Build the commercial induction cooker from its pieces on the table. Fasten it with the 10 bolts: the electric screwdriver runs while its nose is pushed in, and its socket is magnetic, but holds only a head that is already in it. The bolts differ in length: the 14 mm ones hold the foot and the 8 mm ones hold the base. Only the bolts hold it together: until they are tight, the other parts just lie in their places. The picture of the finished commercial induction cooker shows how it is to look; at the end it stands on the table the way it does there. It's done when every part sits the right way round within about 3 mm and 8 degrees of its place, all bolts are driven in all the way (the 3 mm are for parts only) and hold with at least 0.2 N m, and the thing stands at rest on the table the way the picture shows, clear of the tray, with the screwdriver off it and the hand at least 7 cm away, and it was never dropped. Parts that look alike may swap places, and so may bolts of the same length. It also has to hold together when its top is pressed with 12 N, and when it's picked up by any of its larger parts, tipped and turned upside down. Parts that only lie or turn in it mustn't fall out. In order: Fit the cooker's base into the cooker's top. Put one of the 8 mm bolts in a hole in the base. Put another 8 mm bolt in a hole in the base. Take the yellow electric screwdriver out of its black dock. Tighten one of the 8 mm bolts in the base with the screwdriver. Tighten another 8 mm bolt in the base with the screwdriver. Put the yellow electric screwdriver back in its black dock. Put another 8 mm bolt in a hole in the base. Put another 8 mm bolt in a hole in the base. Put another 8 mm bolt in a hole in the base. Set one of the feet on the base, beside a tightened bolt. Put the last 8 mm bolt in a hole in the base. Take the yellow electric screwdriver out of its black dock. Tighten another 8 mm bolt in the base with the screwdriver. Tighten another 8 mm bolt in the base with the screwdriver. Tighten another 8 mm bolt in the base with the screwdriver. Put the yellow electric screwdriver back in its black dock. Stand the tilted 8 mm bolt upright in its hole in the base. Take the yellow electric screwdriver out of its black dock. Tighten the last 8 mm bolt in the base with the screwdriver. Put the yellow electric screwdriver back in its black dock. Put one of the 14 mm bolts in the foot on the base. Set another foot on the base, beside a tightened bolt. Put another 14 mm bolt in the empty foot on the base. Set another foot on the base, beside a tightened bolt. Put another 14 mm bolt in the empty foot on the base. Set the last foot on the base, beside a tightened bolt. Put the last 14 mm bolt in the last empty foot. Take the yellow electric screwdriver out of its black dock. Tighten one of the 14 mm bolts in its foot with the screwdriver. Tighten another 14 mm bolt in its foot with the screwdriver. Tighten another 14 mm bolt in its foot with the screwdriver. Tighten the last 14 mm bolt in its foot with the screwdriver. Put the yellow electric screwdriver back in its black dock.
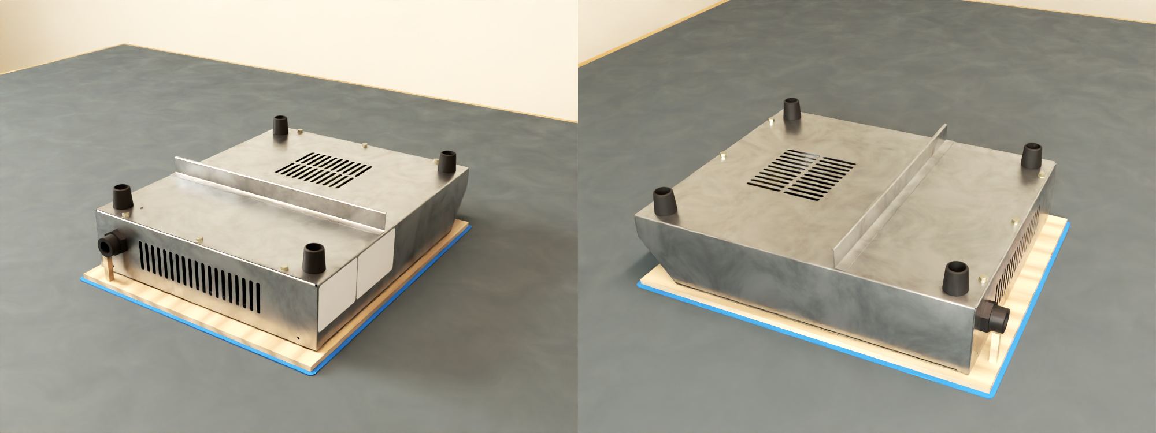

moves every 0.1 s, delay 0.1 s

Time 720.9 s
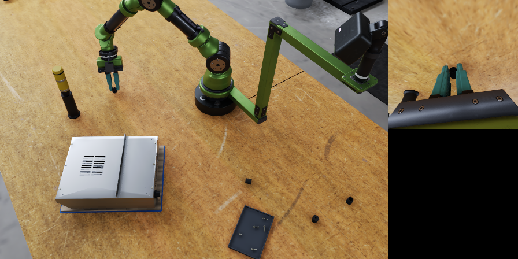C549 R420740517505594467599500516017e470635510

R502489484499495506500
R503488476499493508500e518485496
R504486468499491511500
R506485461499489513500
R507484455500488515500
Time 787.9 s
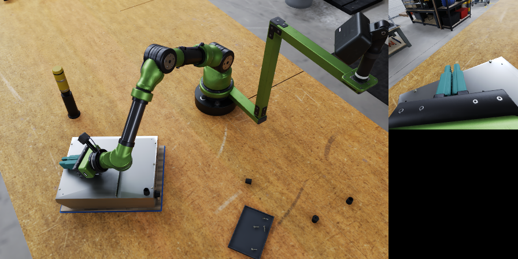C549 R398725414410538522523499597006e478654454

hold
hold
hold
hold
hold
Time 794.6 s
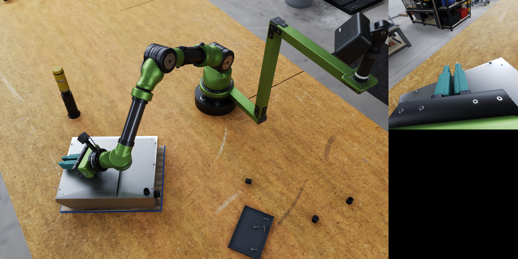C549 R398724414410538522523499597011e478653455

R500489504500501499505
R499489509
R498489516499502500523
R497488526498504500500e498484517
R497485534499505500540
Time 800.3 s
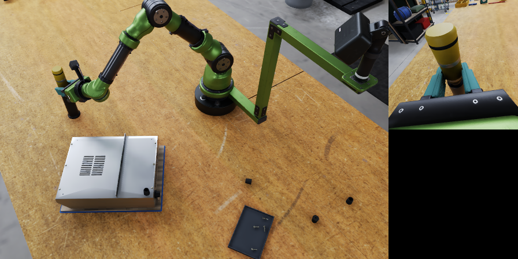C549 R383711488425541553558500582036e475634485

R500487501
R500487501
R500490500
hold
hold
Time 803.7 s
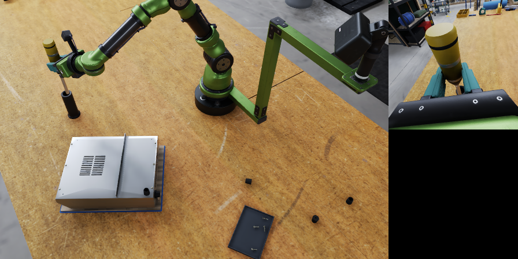C549 R387681483425541552557500582036e489623490

R532495469
R535495468500498500500
R538496465
R540496464500498500500
R540498464500498500500
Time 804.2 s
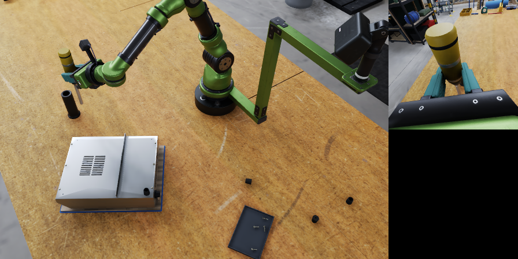C549 R407679464423541549554500584036e500620486

R539499465500498500500
R539501466
R540501466500498500500e504501491
R541502466
R541504468500498500500
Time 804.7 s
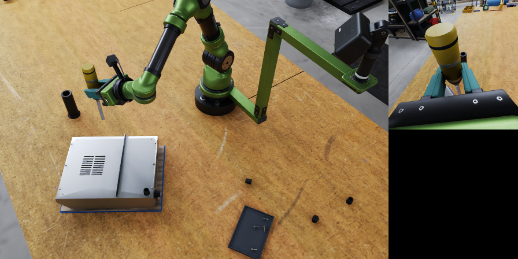C549 R427678448421541547551500586036e503620483

R542505468500498500500
R543506468500498500500
R543508469500498500500
R542511472500497500500
R539511475
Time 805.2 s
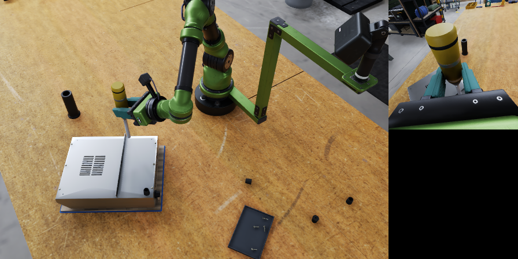C549 R450682431420541544548500588036e507622474

R536510477500498500500
R529510481500498500500
R520510487
R512508492
R506505496501499500500
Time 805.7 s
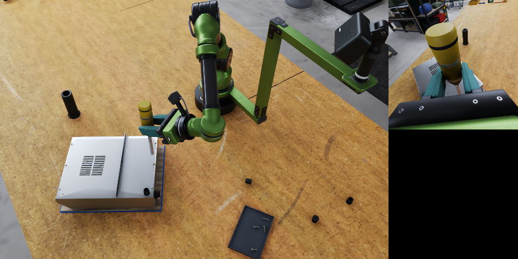C549 R468687420418541541545501589036e511627465

R502502499
hold
hold
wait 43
R500499499
R498499495
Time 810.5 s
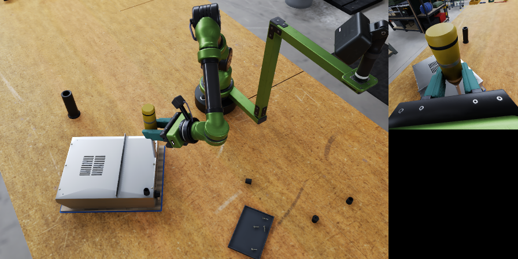C549 R469689419418541540544500590036e511627463

R496499491
R497502492
R498505495
R499508498
R500509500
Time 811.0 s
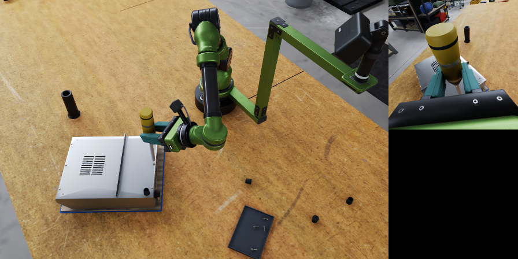C549 R468690415418541540544500590036e510629461

R500508500e494504497
R500506499
R500504499
R501503499
R501503500
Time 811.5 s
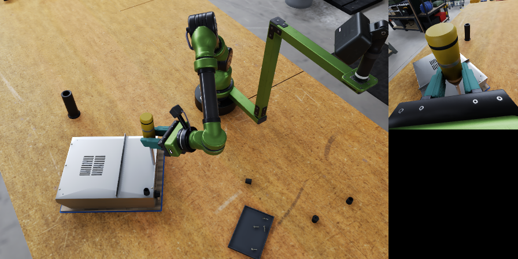C549 R468694415418541540544500590036e508631459

R501504500
R502505500
R502505500
hold
hold
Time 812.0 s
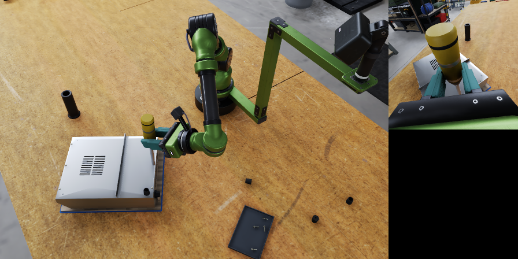C549 R468695415417539540544501590036e509632458

R502504500
hold
R501502500499500498500
R501501501
R501500501
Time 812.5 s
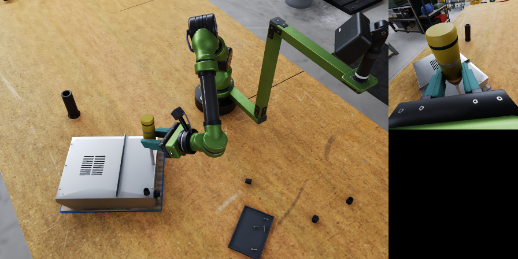C549 R468695415417539540544501590036e509632458

R501500501
R501500501
R500501501
hold
R500501501
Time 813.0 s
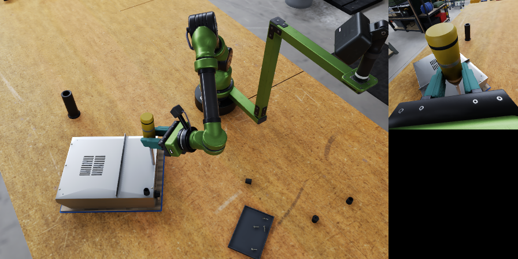C549 R468694415418540540544501590036e508631459

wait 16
R501501501
hold
hold
hold
hold
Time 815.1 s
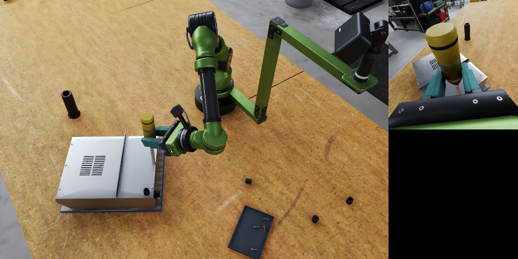C549 R468695416418541540544501590036e508631459

R499500500
hold
hold
hold
hold
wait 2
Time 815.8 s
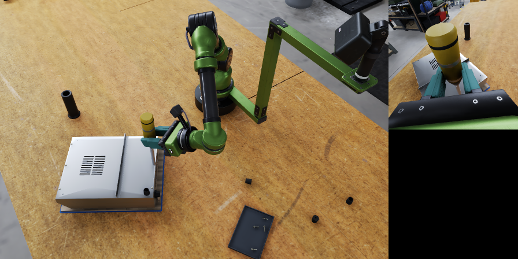C549 R468695416418541540544501590036e508631459

hold
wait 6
R499499500
R499496500
R499491500
R500487499
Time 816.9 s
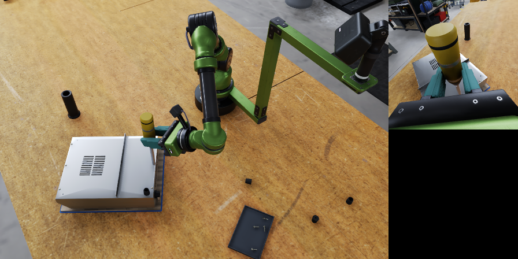C549 R468694416418541540544500590036e509630460

R500488501
R501489503
R502493505
R504497507
R503499506
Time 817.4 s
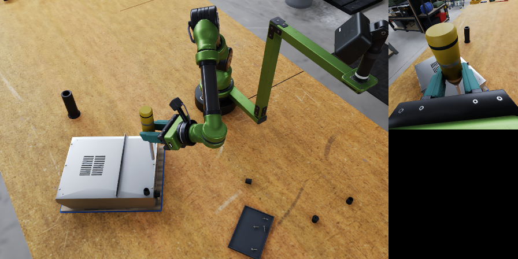C549 R468689417418541540544501590036e510628462

hold
hold
hold
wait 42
R499500496
R497500492
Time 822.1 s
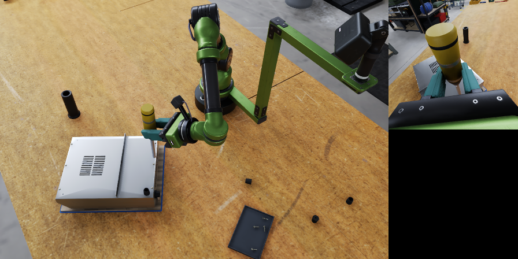C549 R469689418418541540544501590036e510628463

R497503493
R498506496
R499509498
R500509500
R501507501
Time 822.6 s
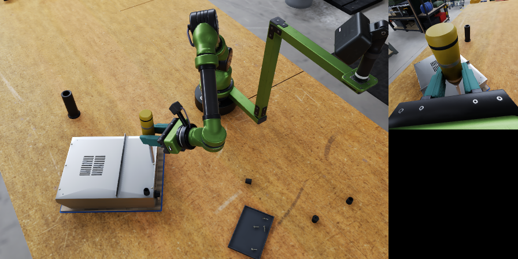C549 R468692416418541540544501590036e509630460

R501505500
R501504500
R501504500
R501504500
R502505500
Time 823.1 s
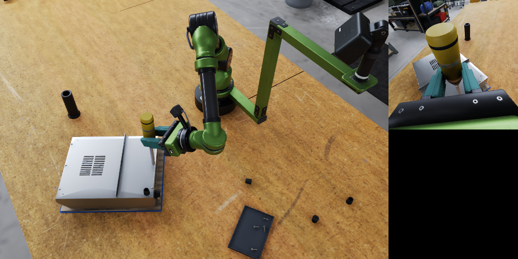C549 R468695416418540540544501590036e509631459

hold
hold
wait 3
R500501500
R500500501
R500498501
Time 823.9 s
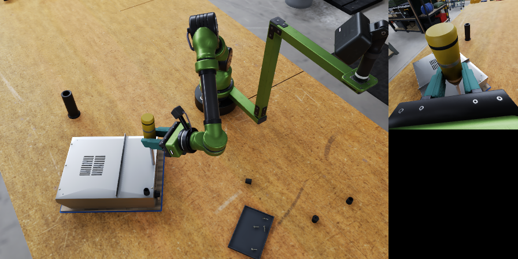C549 R468695416417540540544501590036e509631459

hold
hold
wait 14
R500500500
R500501500
R501502500
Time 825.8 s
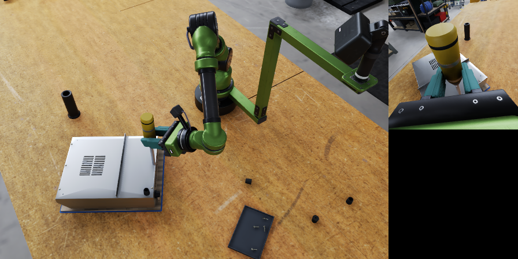C549 R468695416418541540544500590036e509631459

R501503500
R501504499
R501504499
R501504499
hold
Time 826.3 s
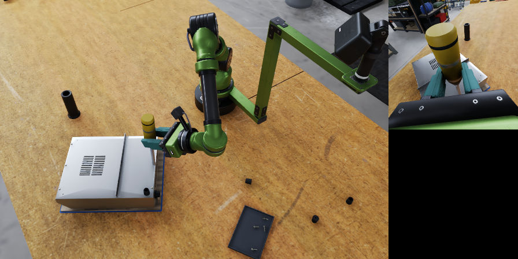C549 R468696416417539540544500590036e509631458

R500503500
hold
hold
hold
R501504500
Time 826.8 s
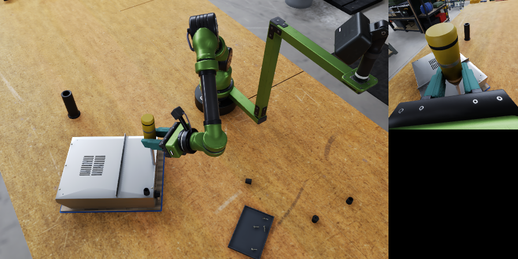C549 R468696416418540540544500590036e509631458

hold
hold
R500503500
hold
hold
